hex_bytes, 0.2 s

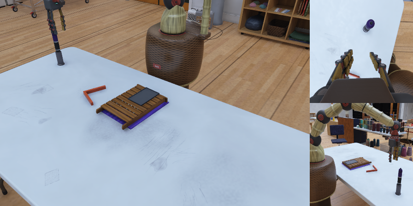R -572 551 1547, -1 100 -1, 54 1 84, 60. Base. Camera 828, 0 58 82, 100 0 0

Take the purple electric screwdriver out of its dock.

9EF9297F07ED7F279B8C6800800800
